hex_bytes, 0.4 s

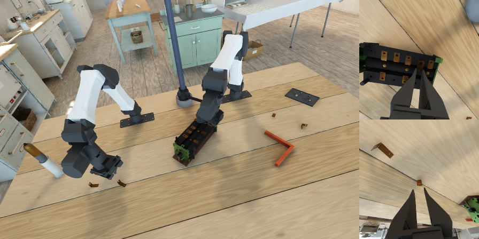R -344 618 333, 29 95 -13, 43 0 90, 23. L 30 576 564, -14 98 12, 62 -1 78, 13. Camera 682, -8 70 71, 99 11 0

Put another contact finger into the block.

800800800800800800B0A7E78078DE80980A802D76
